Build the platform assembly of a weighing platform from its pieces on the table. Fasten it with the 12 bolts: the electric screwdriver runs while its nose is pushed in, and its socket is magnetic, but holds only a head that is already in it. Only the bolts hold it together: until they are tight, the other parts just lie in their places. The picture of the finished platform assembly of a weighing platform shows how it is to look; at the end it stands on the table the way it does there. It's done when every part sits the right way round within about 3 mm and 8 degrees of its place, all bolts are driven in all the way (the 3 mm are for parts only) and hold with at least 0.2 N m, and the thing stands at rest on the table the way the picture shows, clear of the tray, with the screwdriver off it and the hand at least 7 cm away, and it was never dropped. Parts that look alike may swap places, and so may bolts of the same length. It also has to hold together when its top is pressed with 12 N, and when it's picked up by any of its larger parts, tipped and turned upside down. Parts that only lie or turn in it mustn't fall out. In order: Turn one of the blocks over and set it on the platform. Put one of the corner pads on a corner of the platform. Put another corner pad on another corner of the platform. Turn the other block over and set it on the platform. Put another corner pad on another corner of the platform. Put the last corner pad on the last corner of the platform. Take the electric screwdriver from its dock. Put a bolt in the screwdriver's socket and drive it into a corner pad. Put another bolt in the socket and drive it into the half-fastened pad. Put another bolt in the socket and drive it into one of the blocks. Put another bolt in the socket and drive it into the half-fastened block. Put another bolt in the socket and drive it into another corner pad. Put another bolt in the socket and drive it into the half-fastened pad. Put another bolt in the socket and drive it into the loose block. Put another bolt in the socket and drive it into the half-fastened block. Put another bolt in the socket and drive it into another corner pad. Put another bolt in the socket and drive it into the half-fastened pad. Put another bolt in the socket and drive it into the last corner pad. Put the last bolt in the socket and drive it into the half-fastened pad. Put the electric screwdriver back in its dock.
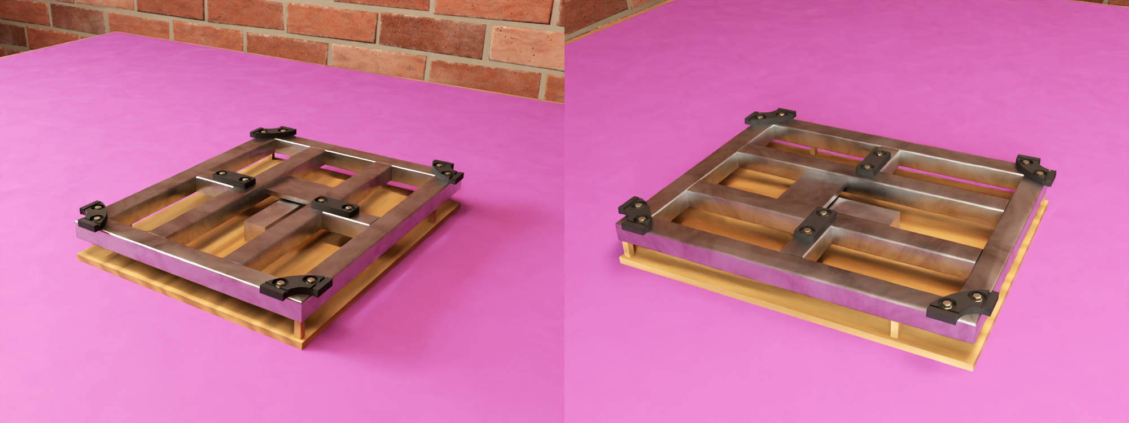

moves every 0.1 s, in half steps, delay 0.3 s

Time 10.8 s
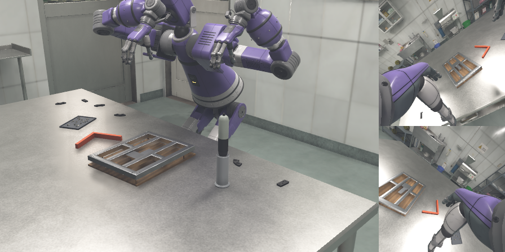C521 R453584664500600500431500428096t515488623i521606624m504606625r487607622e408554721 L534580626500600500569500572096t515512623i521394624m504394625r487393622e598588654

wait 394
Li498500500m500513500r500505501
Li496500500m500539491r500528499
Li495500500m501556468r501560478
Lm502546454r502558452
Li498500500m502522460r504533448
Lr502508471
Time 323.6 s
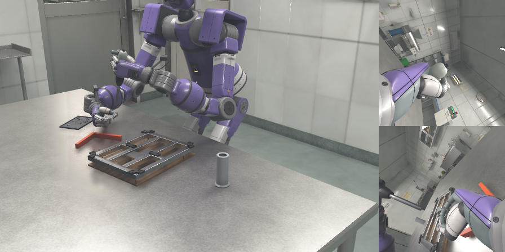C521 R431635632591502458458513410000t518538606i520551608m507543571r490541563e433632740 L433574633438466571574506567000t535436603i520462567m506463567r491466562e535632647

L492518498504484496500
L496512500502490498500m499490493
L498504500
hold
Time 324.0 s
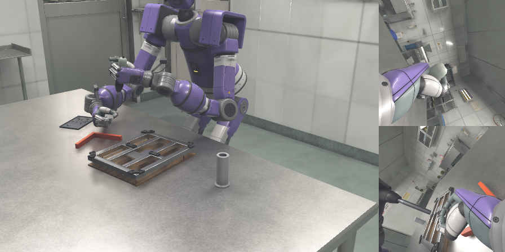C521 R431635632590502457458514411000t518538606i520551608m507543571r490541563e434632740 L429580632424464554558499582000t535436603i520462567m506463567r491466562e537636655

hold
L500500500500500498500
R500500502 Lr499491490
Lm500490492
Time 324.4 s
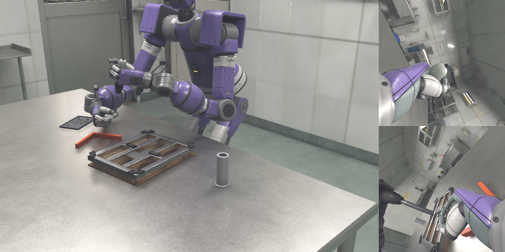C521 R431635632590502457458514411000t518538606i520551608m507543571r490541563e434632740 L429581632422464551555498583000t535436603i520462567m505463567r491466562e536637659

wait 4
Li502491491
hold
hold
Li501491491
hold
hold
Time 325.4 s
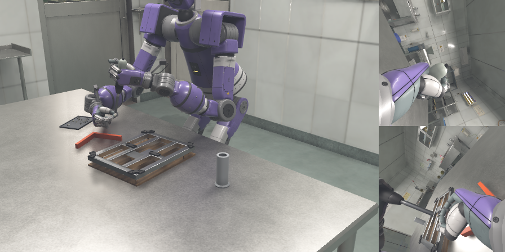C521 R431635632590502457458514411000t518538606i520551608m507543571r490541563e434632740 L429581632422464551555498583000t535436603i520462567m505463566r490466562e536637659

hold
hold
hold
Lm500490493
hold
hold
hold
hold
hold
hold
hold
hold
hold
Lr500491490
hold
Li501491490
hold
hold
hold
Lm500490492
hold
hold
hold
Lr499492490
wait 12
Lm499490493
Lr499491490
hold
hold
Lm500490493
hold
hold
hold
hold
R500498498502498498500
R504490496504490496500
R506486494504486496500
R504488496
hold
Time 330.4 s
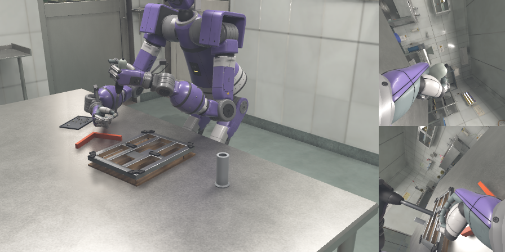C521 R431635632591501458458515410000t518538606i520551608m507543571r490541563e433632740 L429581632422464551555498583000t535436603i520462567m505463567r490466561e536637659

R500496500
R500496500500502502500
R500496500498506502500
R502498500498508502500 Lm501490493r499491491
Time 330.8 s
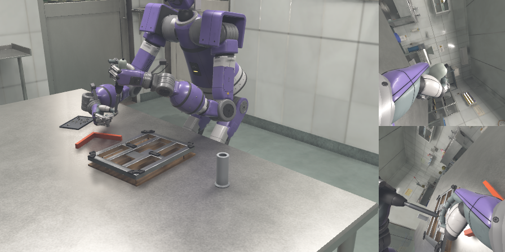C521 R432633632593500464464517408000t518538606i520551608m507543571r490541563e431630737 L429581632422464551555498583000t535436603i520462567m505463567r490466561e536637659

R502498500498510502500
R500498500496512502500
R500500502496512502500
R500500502498512502500
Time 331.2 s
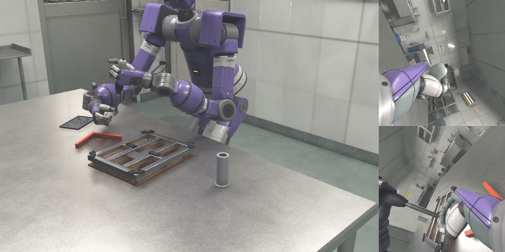C521 R432632632592501461461516409000t518538606i520551608m507543571r490541563e432631739 L429581632422464551555498583000t535436603i520462567m505463567r490466561e536637659

R500502502
R500504502 Lm499490492
R498504500
R498504500
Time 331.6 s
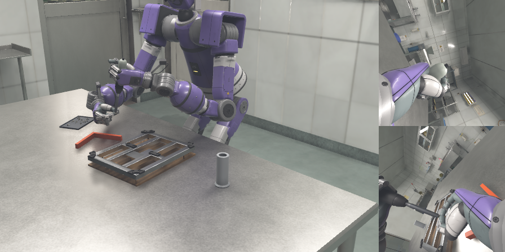C521 R431632631588502452452514413000t518538606i520551608m507543571r490541563e435633742 L429581632422464551555498583000t535436603i520462567m506463567r490466562e536637659

R500502500
hold
hold
hold
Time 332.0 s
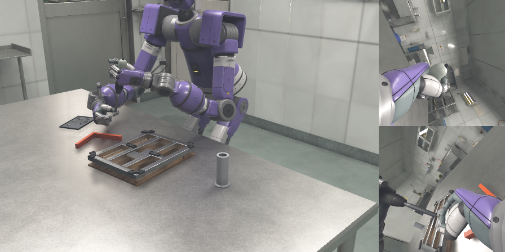C521 R431633631587502452452513413000t518538606i520551608m507543571r490541563e435633742 L429581632422464551555498583000t535436603i520462567m505463567r490466562e536637659

Lr500491490
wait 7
Lm500490493
hold
Lr499491490
hold
R500502502
R498508502
R496514504
R498510502
R500504502
